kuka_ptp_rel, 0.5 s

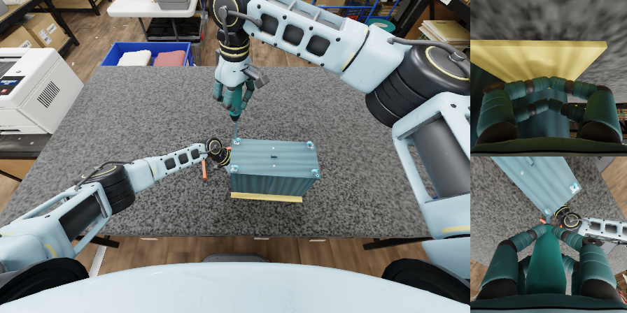R joints 93 10 -82 75 -90 98 110, 505 4 1109, 1 1 -100, -70 71 0, 6, tips 22 -10 128, 19 12 129, -19 5 127, -19 -8 128. L joints 47 14 -80 58 -83 45 19, 464 -59 780, -5 -67 -74, 100 -7 -1, 0, tips 19 6 108, 19 -5 108, -19 -6 108, -19 5 108. Torso joints 773. Base. Head 0 58. Camera 124 0 1458, 53 0 -85, 0 -100 0

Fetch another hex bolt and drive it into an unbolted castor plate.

R: PTP_REL {A1 -0.21, A2 -0.04, A3 -0.16, A4 -0.15, A5 -0.17, A6 -0.25, A7 -0.14}
R: GRIP(0.0)
